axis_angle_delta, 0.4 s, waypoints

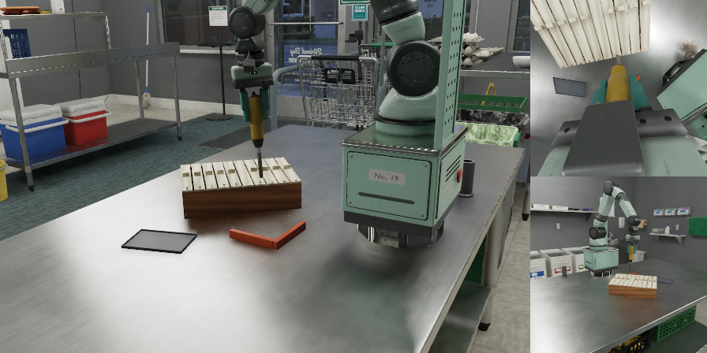R 359 56 259, -4 -4 -100, -75 -66 6, 37. Camera -332 1118 513, 51 -80 -31, -85 -53 -3

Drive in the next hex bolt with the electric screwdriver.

position: -0.3 -0.3 0.1; rotation: 0.64 -0.77 -0.01 2.8; gripper: 0.0
